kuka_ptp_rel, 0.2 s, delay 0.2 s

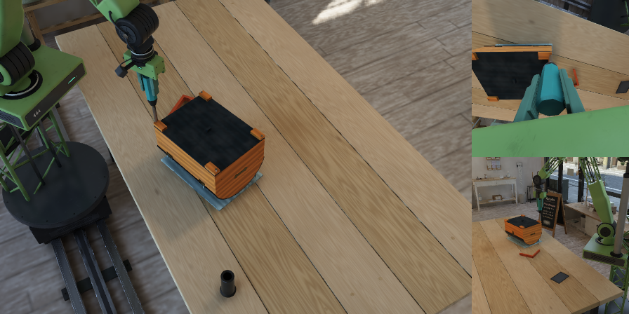R joints 0 18 118 1 45 95, 671 0 342, 0 0 -100, -100 9 0, 32. Torso joints 617. Base. Camera 1396 -870 1368, -28 57 -77, 90 44 -1

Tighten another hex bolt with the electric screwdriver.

PTP_REL {A1 0.01, A2 0.06, A3 -0.04, A4 0.00, A5 -0.02, A6 -0.01}
GRIP(0.1)
